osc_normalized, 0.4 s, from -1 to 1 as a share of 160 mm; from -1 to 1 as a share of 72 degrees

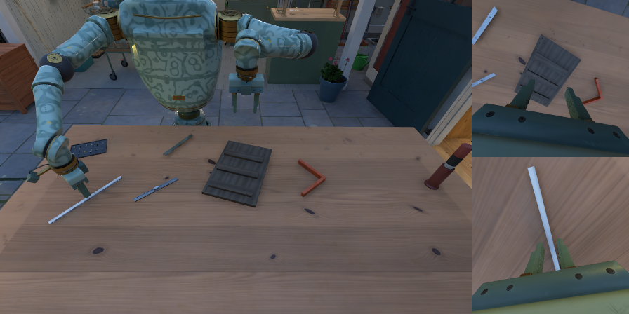R 625 -262 41, 0 0 -100, -63 -78 0, 25. L 411 297 248, 0 0 -100, 0 100 0, 60. Base. Camera 1120 262 690, -72 1 -69, 0 100 1

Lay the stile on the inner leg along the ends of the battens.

[-0.002, -0.003, -0.084, 0.000, 0.000, 0.000, 0.54, 0.000, 0.000, 0.000, 0.000, 0.000, 0.000, -0.09, 0.000, 0.000, 0.000]
